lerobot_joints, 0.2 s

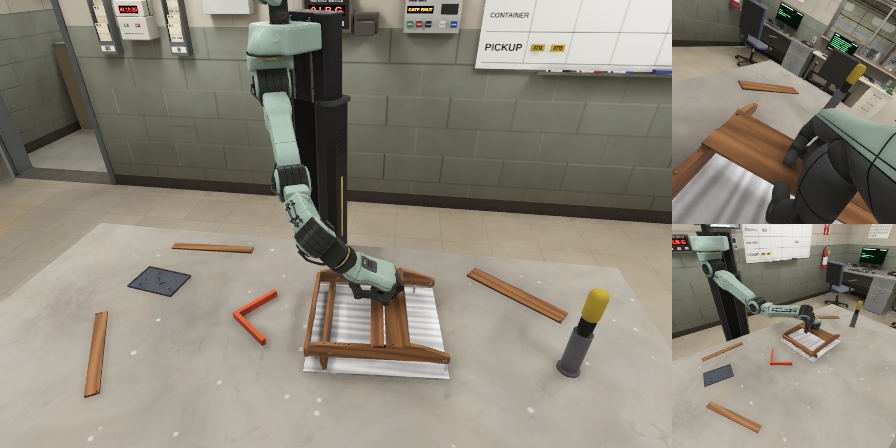R joints -54 57 46 42 -94 -62, 366 646 77, -18 -4 -98, -58 81 8, 12, tips 22 34 129, 23 76 131, 8 54 76, -14 52 67. Torso joints 489. Base. Camera 1011 1070 768, -64 -55 -53, -65 76 -1
{"j1.pos": -54.0, "j2.pos": 56.6, "j3.pos": 46.1, "j4.pos": 42.2, "j5.pos": -94.5, "j6.pos": -61.9, "grip.pos": 11, "thumb_x.pos": 22.2, "thumb_y.pos": 34.0, "thumb_z.pos": 129.3, "index_x.pos": 23.5, "index_y.pos": 76.3, "index_z.pos": 130.7, "middle_x.pos": 8.2, "middle_y.pos": 54.3, "middle_z.pos": 75.7, "ring_x.pos": -13.8, "ring_y.pos": 51.6, "ring_z.pos": 67.3, "t1.pos": 489.1, "forward.pos": 0.0, "left.pos": 0.0, "turn_left.pos": 0.0}

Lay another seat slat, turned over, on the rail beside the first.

{"j1.pos": -53.9, "j2.pos": 56.6, "j3.pos": 46.0, "j4.pos": 42.2, "j5.pos": -94.5, "j6.pos": -62.0, "grip.pos": 12, "thumb_x.pos": 22.2, "thumb_y.pos": 33.0, "thumb_z.pos": 129.3, "index_x.pos": 23.4, "index_y.pos": 77.3, "index_z.pos": 130.7, "middle_x.pos": 8.2, "middle_y.pos": 53.9, "middle_z.pos": 76.1, "ring_x.pos": -13.8, "ring_y.pos": 51.3, "ring_z.pos": 67.7, "t1.pos": 489.1, "forward.pos": 0.0, "left.pos": 0.0, "turn_left.pos": 0.0}
